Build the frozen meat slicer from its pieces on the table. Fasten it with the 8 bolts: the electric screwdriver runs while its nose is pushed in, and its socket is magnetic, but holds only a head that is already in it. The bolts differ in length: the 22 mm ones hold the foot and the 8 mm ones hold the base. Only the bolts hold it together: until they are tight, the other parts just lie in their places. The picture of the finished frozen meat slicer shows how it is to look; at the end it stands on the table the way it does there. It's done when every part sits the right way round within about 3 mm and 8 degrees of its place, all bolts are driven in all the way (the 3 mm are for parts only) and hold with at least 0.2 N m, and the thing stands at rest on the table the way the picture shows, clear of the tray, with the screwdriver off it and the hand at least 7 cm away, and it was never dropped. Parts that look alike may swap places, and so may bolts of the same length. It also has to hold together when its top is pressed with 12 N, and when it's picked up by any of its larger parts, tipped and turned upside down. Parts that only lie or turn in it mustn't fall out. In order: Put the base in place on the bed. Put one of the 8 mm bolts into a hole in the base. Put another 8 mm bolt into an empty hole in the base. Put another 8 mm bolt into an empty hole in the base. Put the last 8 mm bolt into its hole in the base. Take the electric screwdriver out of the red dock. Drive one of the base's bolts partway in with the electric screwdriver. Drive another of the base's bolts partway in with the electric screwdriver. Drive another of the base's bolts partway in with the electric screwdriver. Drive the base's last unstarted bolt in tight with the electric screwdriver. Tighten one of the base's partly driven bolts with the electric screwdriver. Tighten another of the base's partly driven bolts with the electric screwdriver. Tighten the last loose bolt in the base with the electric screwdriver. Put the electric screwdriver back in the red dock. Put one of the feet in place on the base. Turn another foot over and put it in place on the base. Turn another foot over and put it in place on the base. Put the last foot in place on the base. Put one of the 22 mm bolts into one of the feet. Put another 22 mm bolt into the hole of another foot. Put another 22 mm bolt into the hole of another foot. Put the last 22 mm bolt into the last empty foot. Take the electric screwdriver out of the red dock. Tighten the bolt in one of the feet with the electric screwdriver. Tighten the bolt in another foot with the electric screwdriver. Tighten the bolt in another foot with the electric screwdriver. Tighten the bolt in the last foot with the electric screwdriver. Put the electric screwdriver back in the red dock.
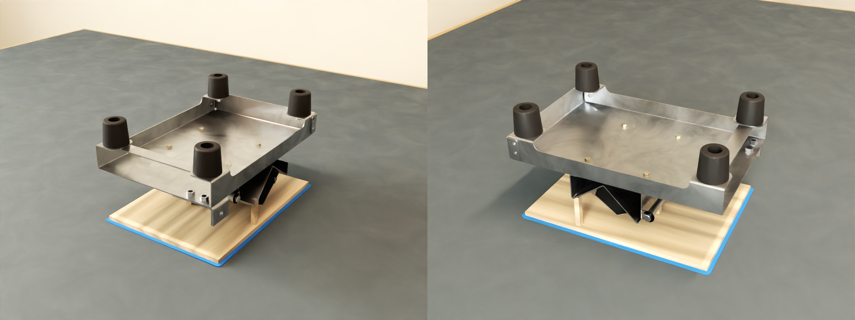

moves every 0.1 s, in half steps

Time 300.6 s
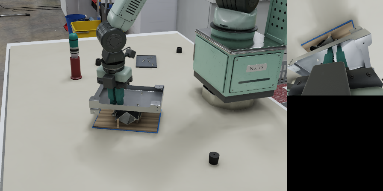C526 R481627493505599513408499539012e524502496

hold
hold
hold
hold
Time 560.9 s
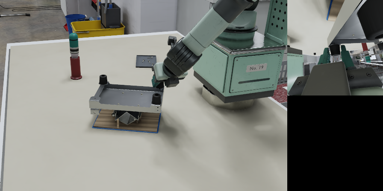C526 R515617516477568570405500470039e577512467

hold
hold
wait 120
R504488489
R506472478
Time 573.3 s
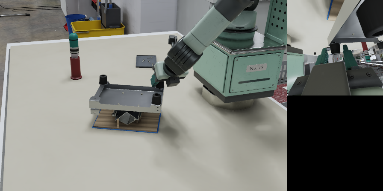C526 R516616514477568570405500470042e578512467

R498456477497504500500
R483448488494512499500
R463462518490520497500
R444480549488524497500
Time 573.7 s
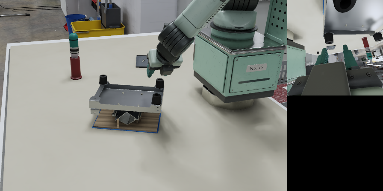C526 R511607515485572568402500479042e574503472

R438494571486528498500e403482528
R441498574486528498500
R444500579487526500500
R450502580486524501500
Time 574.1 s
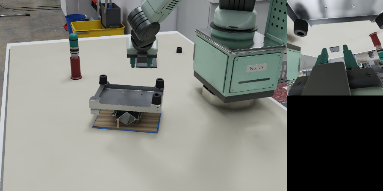C526 R498607531499579562400499499042e553499479

R456502585486526501500
R462502589487526502510
R469504588488524501500e424492559
R474504592487524502500
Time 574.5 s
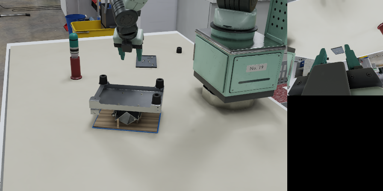C526 R491607550509584553402500518052e535496492

R481504594488524504500
R489504596488524504500
R499506596488522504500
R511506594488522504500
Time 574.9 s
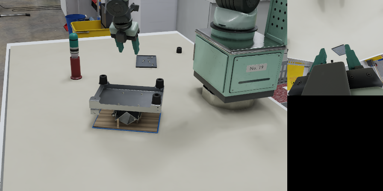C526 R489609571515589543406499535052e521493510

R524506595491522504500e464488582
R533506590491522504500
R542506589489522506500
R548506587489520506500
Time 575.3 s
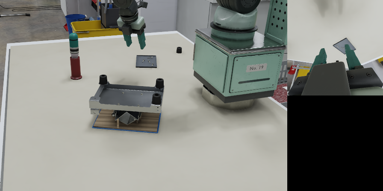C526 R497610590518592533413499549052e515490529

R551506582492518506500
R554506582492520506500
R556506578492520506500
R560506580492520506500e508492597
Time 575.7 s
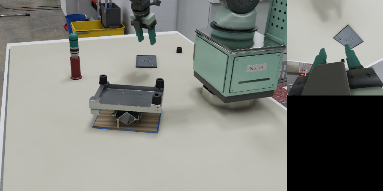C526 R508611607518595525421499561052e514487550

R560508577492518506500
R563508578492520506500
R566508575493520508500
R567506572493520508500
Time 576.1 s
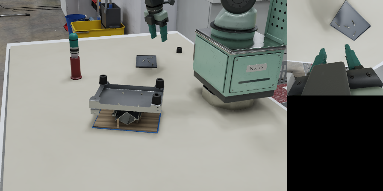C526 R522613624517597517431499572052e519485571

R566506571493520508500
R564508572493520508500
R564510575494520509500
R562512576494522509500
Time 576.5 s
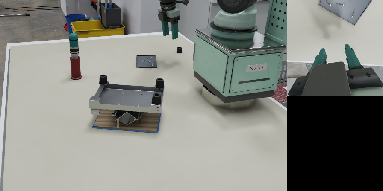C526 R536615639513599510442499582052e529485591

R559514578493524510500
R554514582493524510500e552524579
R542516583494524512500
R534520589497524512500
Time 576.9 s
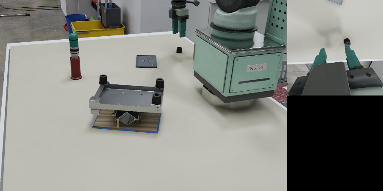C526 R546618657506600503458499591052e541490608

R524526582497524512500
R516532571497520510500
R509542548498514507500
R505548524
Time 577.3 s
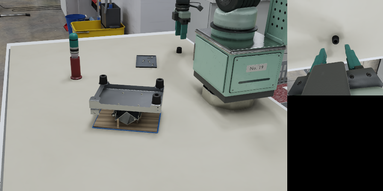C526 R550626670500600501470500595052e547500620

R500544507
R500534503
R500518500
hold
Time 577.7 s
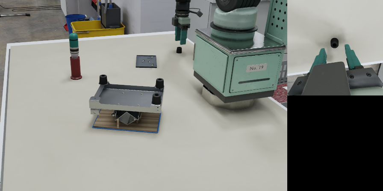C526 R550632670500600501470499595052e548505624

R500500500
hold
R500500500
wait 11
R500500500500500500490
R499508498
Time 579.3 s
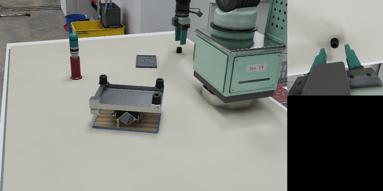C526 R550632670500600501470499595047e548505624

R499518498e492514506
R499526498
R496530498
R497532500
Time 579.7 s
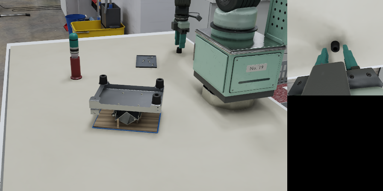C526 R549638670500600501470499595042e546509626

R498528501
R500522500
R502516499
R502510499
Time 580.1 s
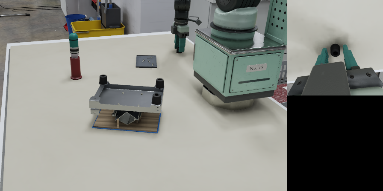C526 R549642670500600501470499595042e547512628

R500504500
hold
R500498500500500500460
R500500500500500500460
R500500500500500500460
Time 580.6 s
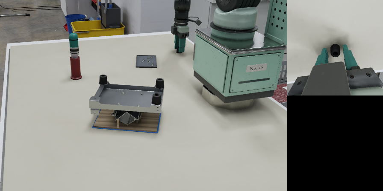C526 R549642670500600501470499595038e547513628

R500500500500500500462
hold
hold
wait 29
R500490500
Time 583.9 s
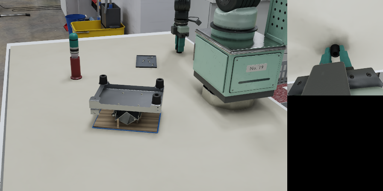C526 R549642670500600501470499595025e547513628

R500472500
R498450494500502500500
R494432485
R482432466500502500500
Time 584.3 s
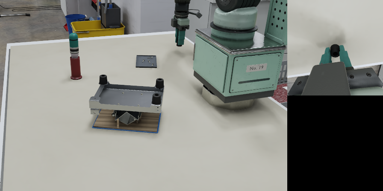C526 R548631668500600501471499596025e547505623

R470442443500504500500
R461456424499506498500
R456466415497508500500
R451472414498508501500e464460439
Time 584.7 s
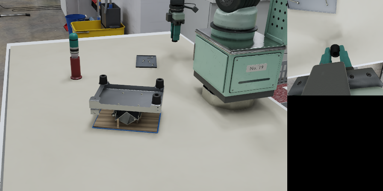C526 R540622651500600501476499597025e542493612

R446476418500508500500
R440478423500508500500
R432480429500508500500
R425482434500508500500
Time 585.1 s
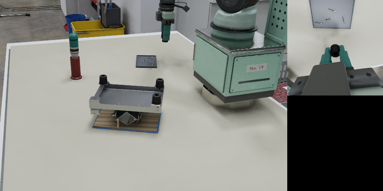C526 R526617635500600501481498598025e534487598

R422482436499506498500
R425484436499506498500
R422482433498508501500
R427484430498508501500
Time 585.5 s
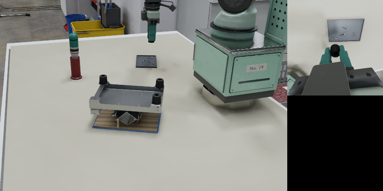C526 R510613621500600501487499599025e525484584

R430484427500506500500
R435486424500506500500
R439486418500508500500
R446488415500508500500e482496423
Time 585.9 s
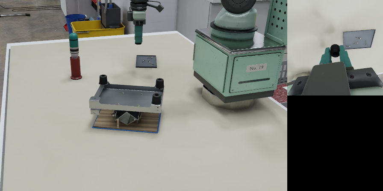C526 R496610604500600501492499600025e520483568

R451488414500508500500
R456490411500506500500
R460490407500506500500
R466490405498508501500
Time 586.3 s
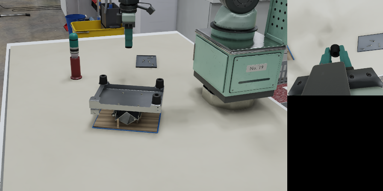C526 R487608585500600501497499600025e519482552

R472490406498508501500
R476490401500506500500
R482490403500506500500
R486490398500508500500e519498428
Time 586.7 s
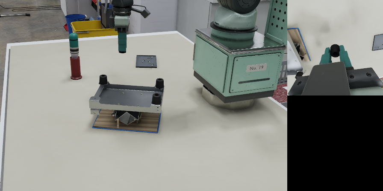C526 R482606564500600501503499600025e521481538

R491490402500508500500
R493492398500506500500
R493492398500506500500
R493492398500508500500
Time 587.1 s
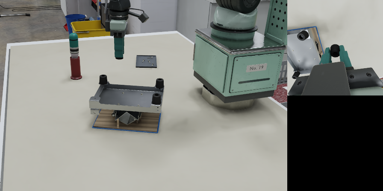C526 R481604543500600501508499600025e526481524

R493492400500508500500
R486494398498508501500e522514439
R478494401497506500500
R469494406499506498500
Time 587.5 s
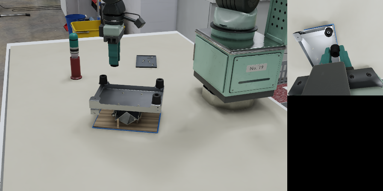C526 R477603521500600501513499599025e531483511

R463496408500508500500
R459502408500508500500
R457506410500508500500
R459516416498508501500
